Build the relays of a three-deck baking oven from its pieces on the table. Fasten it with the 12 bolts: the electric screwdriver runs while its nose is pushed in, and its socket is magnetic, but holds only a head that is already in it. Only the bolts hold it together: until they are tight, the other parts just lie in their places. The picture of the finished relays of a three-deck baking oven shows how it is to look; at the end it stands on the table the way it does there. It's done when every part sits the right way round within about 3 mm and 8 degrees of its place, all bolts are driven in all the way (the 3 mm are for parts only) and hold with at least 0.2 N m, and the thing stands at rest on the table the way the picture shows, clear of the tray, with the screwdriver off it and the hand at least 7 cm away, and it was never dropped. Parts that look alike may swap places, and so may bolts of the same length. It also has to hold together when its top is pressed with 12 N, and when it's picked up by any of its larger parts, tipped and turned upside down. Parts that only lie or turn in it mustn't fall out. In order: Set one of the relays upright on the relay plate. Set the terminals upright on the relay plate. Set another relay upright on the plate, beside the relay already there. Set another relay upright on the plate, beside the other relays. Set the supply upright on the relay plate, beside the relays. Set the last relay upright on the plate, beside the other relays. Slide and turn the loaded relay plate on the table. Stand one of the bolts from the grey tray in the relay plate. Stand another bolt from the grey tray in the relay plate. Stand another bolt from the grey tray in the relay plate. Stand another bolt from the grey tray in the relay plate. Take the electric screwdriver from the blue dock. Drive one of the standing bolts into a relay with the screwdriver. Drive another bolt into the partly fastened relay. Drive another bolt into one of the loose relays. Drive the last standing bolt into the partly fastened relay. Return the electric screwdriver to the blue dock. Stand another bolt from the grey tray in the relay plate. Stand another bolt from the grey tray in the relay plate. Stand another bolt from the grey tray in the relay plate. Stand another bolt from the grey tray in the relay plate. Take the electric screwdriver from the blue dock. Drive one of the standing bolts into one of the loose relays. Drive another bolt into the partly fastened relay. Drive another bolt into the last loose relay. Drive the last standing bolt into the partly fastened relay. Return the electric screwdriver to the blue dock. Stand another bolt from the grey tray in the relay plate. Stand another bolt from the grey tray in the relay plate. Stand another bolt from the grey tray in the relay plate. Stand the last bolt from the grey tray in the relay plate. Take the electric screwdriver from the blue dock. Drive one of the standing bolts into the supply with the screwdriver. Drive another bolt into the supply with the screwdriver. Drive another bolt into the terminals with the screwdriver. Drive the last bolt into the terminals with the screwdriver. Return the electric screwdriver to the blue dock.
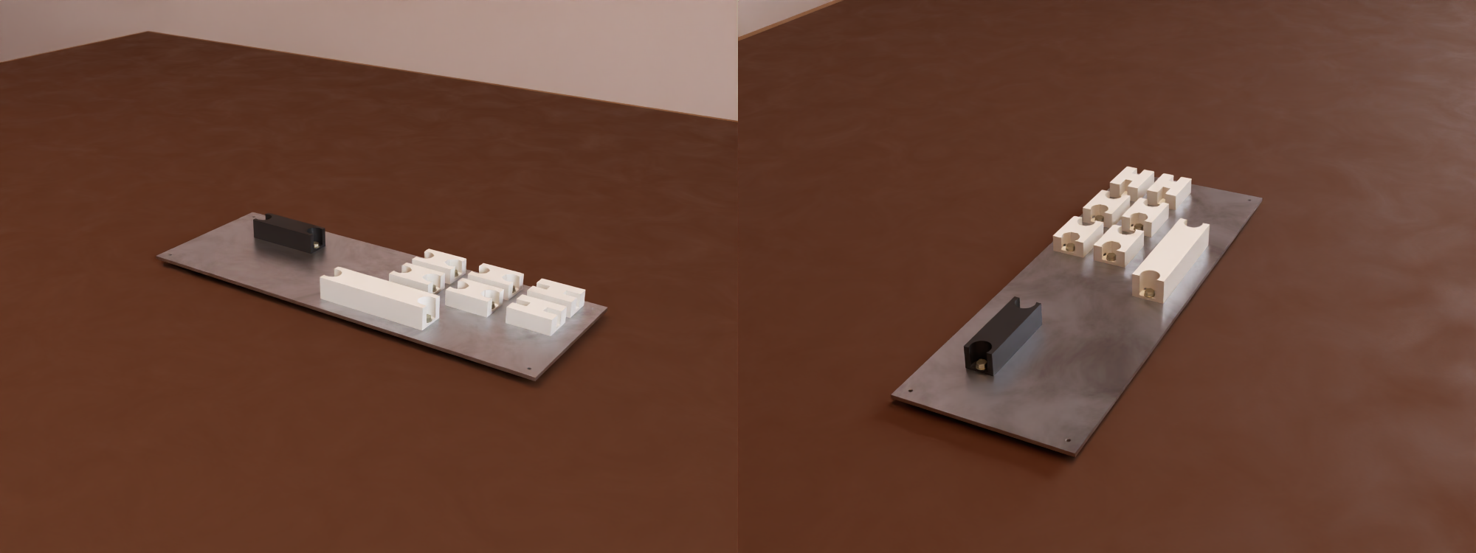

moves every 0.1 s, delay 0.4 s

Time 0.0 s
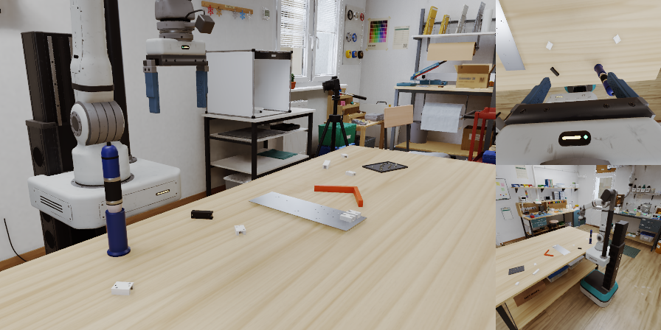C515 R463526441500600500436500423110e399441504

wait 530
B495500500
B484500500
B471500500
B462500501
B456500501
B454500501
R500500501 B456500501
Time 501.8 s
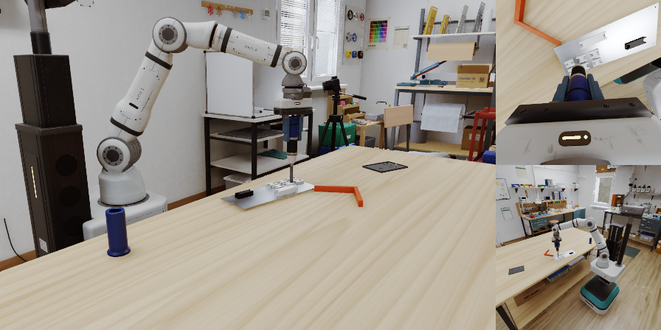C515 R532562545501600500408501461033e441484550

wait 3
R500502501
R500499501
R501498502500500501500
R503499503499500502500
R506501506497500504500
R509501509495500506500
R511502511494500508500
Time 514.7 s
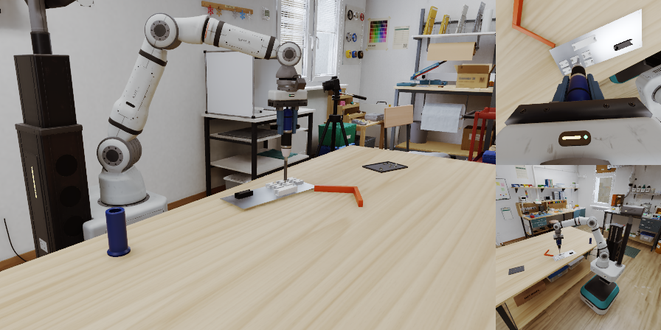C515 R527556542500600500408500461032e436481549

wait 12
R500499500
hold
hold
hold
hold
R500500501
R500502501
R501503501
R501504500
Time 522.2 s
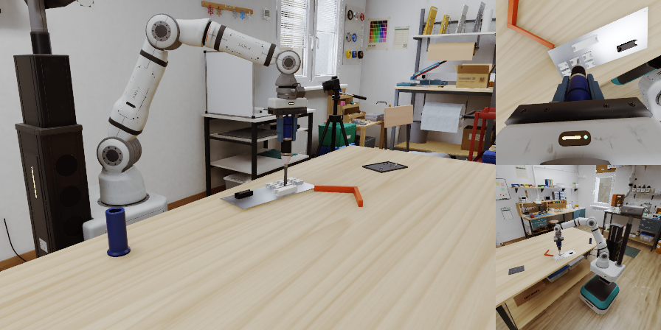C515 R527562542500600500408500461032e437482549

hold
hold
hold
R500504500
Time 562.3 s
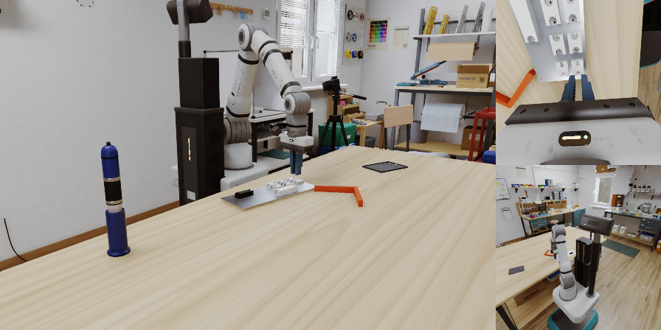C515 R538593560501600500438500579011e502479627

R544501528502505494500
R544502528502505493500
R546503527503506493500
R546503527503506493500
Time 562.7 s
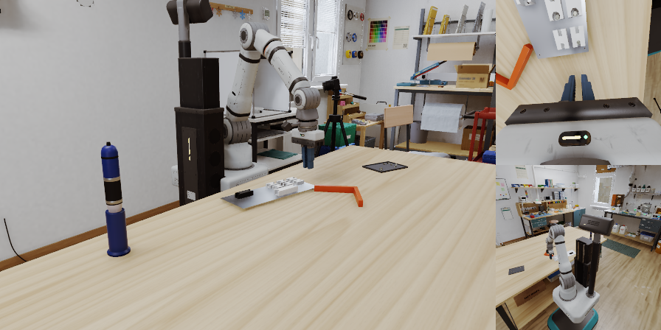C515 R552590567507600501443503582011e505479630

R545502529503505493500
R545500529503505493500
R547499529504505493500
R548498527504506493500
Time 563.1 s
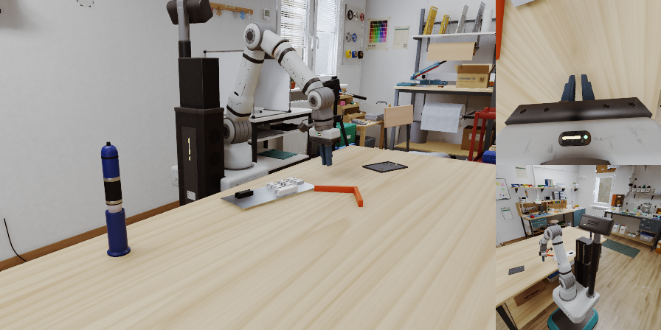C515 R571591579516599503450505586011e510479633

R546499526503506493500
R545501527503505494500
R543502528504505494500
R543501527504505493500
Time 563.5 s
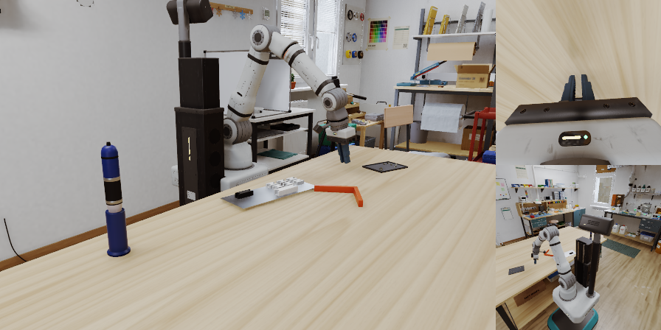C515 R590591591525597506457506590011e516480635

R542499527504505493500
R544498526504505493500
R546500526504505494500
R543503524503505494500
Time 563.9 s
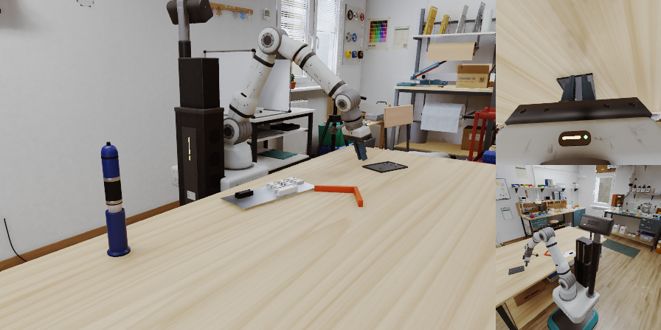C515 R609591602533594508465504593011e523483637

R537506522503504495500
R527509517503503496500
R519511511502502497500
R510510506501501498500
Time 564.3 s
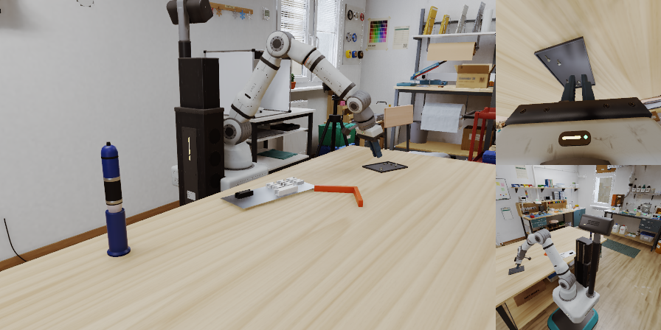C515 R627591613542590510472502596011e532486639

R503508503
hold
R499502500
hold
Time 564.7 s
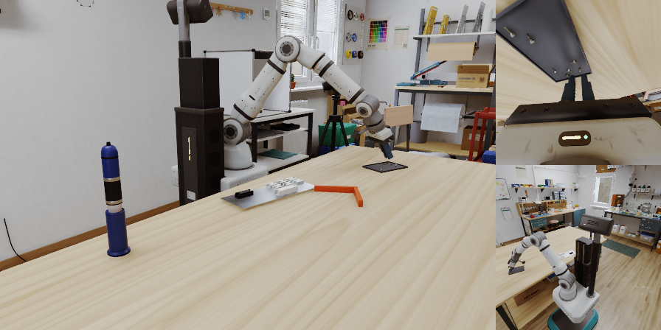C515 R639594620548587511477500597011e539490640

hold
hold
hold
hold
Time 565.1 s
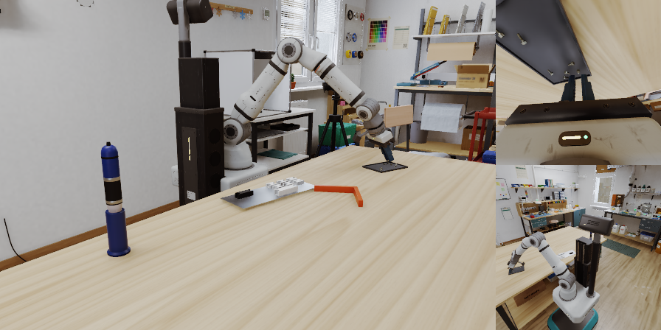C515 R640597621548587511477500597011e540491640

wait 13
R499501500500499500500
R499503501500498500500
R499506501
R500506501500499500500
R500504500
R500502500
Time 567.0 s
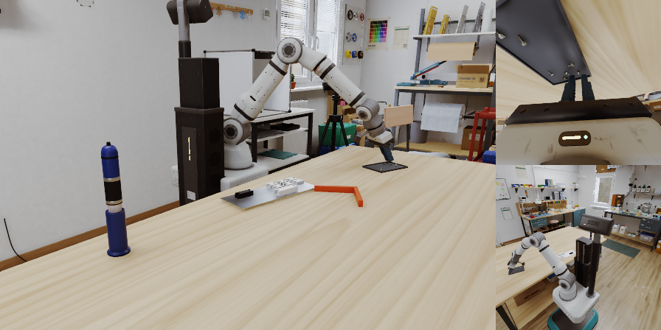C515 R640597621548587512476500597011e540491640

hold
hold
R500500500500500500489
hold
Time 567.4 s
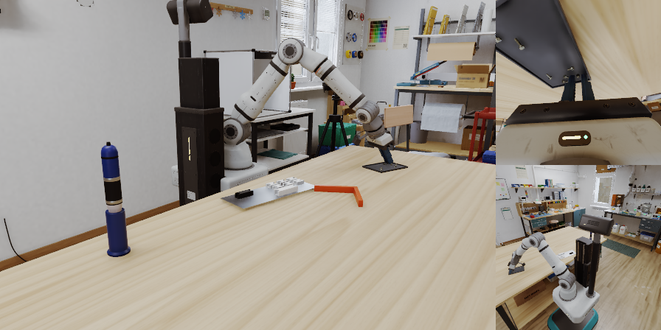C515 R640599621548587513475500597011e541492639

hold
hold
hold
hold
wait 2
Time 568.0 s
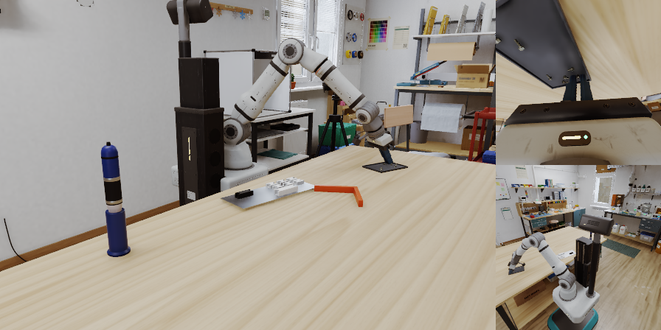C515 R640599621548587513475500597007e542492639

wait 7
R500496500
R499493500
R496489498
R493487495499499501500
R485485489498498502500
R477488484498497503500
R469492477497497504500
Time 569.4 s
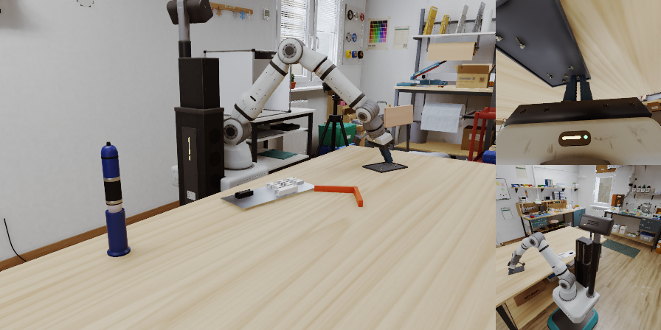C515 R640598621548587513475500597006e541492640

R464496473497496506500
R460497470496496506500
R457498468496495506500
R455498469496495506500
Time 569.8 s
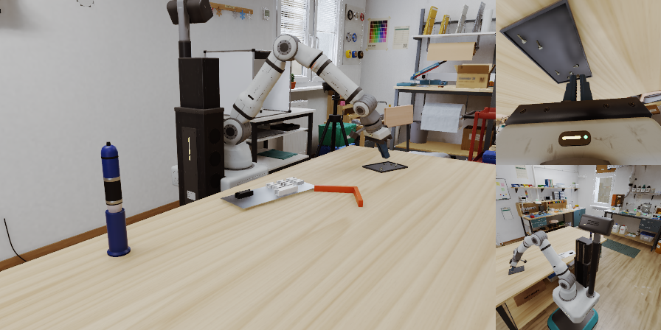C515 R634593617546588512472501596006e535488639

R455499470496495507500
R456498470496495507500
R458498470497495506500
R459498470497496506500
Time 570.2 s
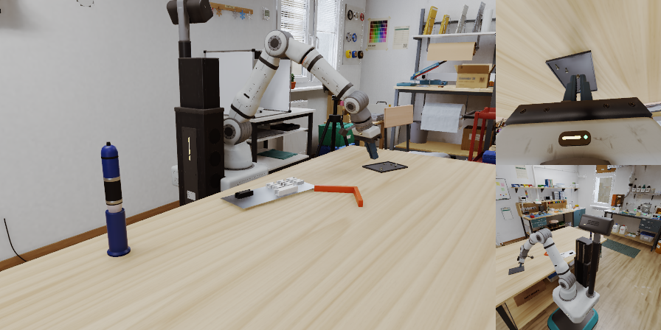C515 R617591605539592510466504594006e527485637

R460499471496496507500
R459499471496495507500
R458499470497495507500
R457499469497495506500
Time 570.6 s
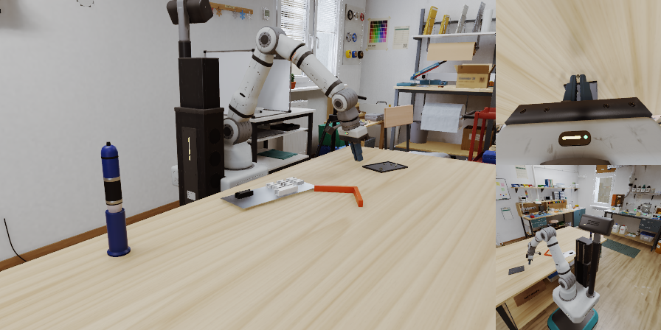C515 R599590593530595508459505591006e519482634

R458499468497495506500
R458499469497495507500
R458499470498495507500
R458498470497495507500
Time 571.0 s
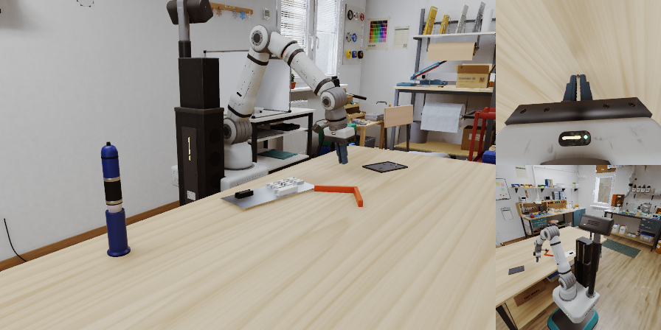C515 R581590581521598505453505588006e514481632

R458498470497495507500
R461501471498495506500
R465504475498496505500
R474507481498497505500
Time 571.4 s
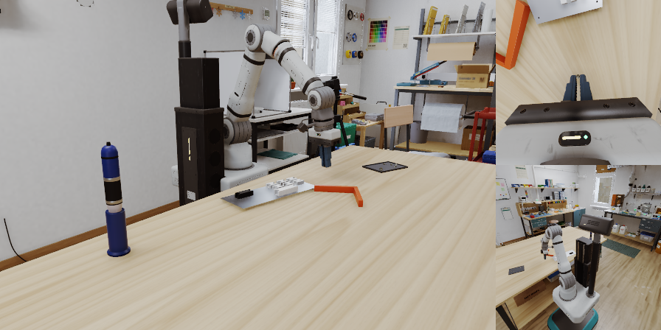C515 R563589568512599503446504584006e509480628

R482507488499497504500
R491506492
R496504496
R499502499
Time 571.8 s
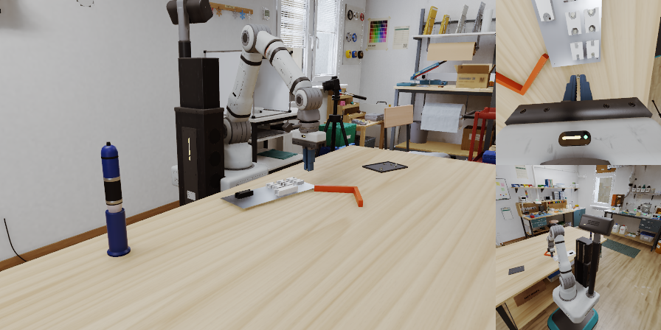C515 R547590556504600501440501580006e505481624

hold
R500500500
hold
hold
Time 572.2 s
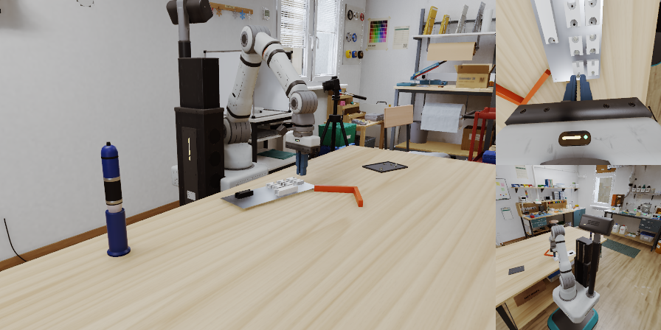C515 R542592553500600500438500578006e505482621

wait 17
R500501501
R500502502
R500504502
R500505502
R500505501
R500505500
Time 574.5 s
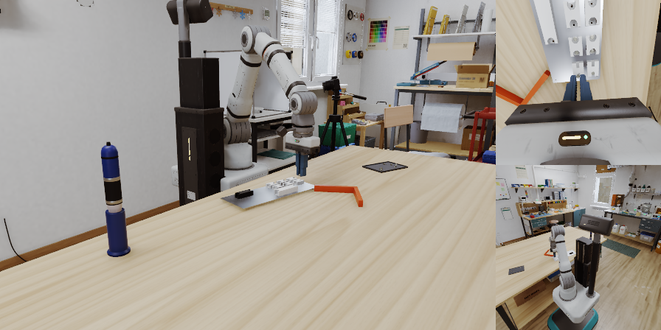C515 R542593553500600500438500578006e505482621

R500504500
R500503501
hold
R500501500499500500514
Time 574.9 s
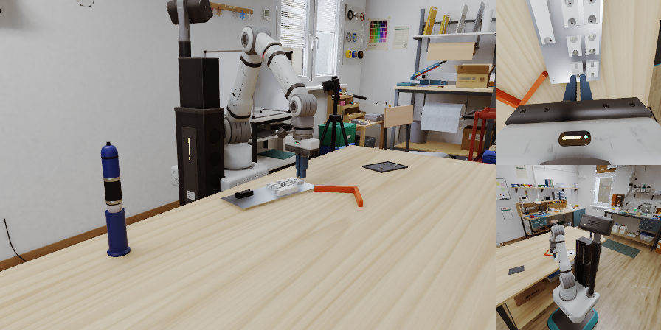C515 R542595553500600500438500578006e506482621

R500500500499500500505
hold
hold
hold
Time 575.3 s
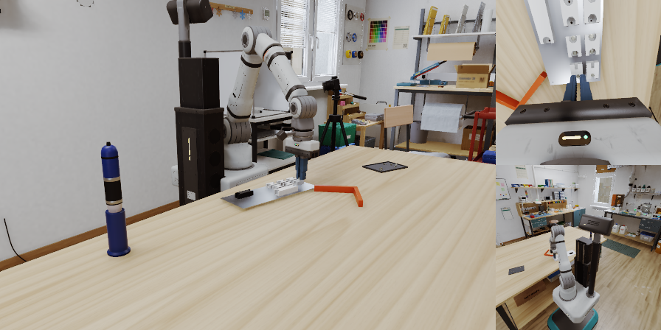C515 R542596553500600500438500578006e506483620

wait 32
R500499500
R500497499
R501493500
R504489502
R510488506499500501500
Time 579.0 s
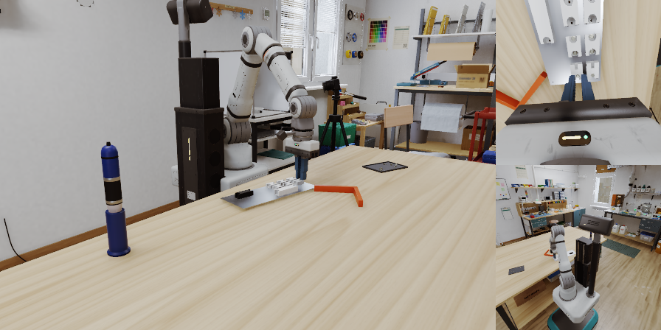C515 R542596553500600499438501578011e506483621

R520489511498500503500
R528491517498500504500
R536495521497500504500
R540499523496501504500
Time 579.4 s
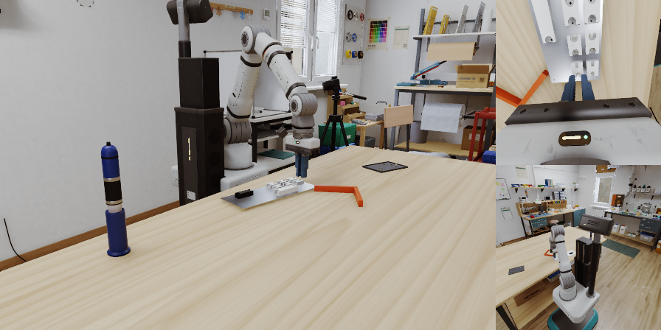C515 R542593554500600499438501578011e505482622

R542501525496501505500
R542501525496500505500
R542501525496500505500
R542501524496500505500
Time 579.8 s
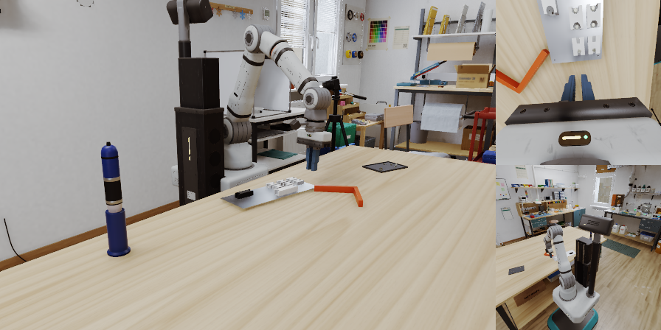C515 R553590560495600496438500579011e509481626

R541501524497500505500
R540501524497500505500
R541502523496500505500
R543503523496500505500
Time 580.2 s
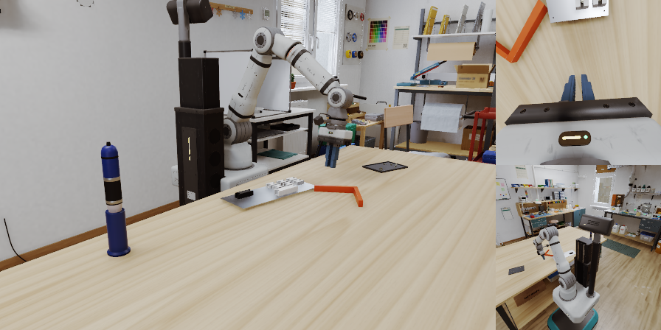C515 R571590570488599490439500579011e519483629

R544503524496500505500
R544502525496500505500
R544501525496500505500
R544501524496500504500
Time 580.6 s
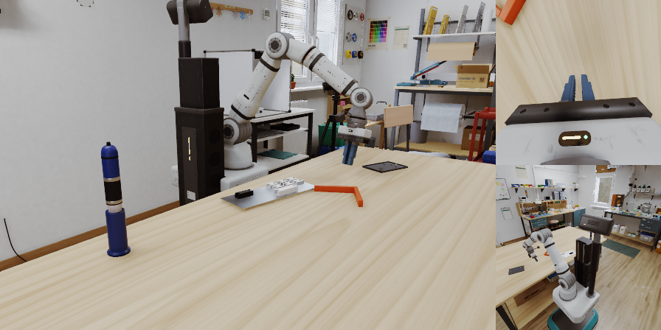C515 R588591580480597485439500579011e531488632

R543500522496500504500
R542500522496500505500
R543500522496500505500
R542501521496500505500
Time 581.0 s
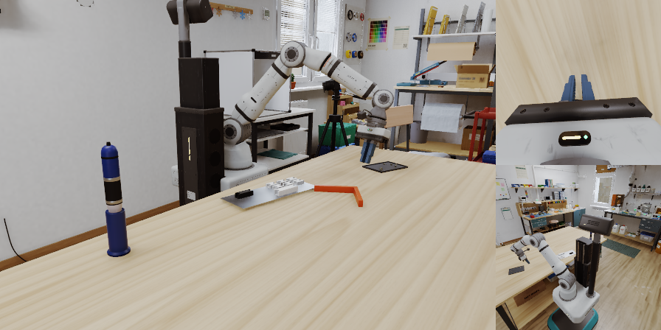C515 R607592590472594479439500579011e545496635

R537503519496500504500
R529507516497500503500
R520509512498500502500
R512510507499500502500
